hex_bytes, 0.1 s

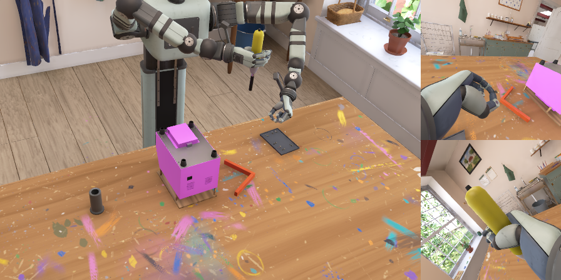R 241 738 1382, 94 -3 35, 35 0 -94, 0, tips 11 44 98, 18 41 105, 3 37 103, -9 35 99. L 298 1042 1421, -74 54 -40, -46 2 89, 0, tips 15 -35 90, 16 -45 91, 6 -37 53, -9 -36 46. Base. Camera 1218, 4 63 78, 100 -7 0

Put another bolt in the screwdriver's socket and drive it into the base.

800800800800800800FEB8008008008008008008008008008008008008387E481381887D7F6FFF800800800800800800800800800800800800800800800
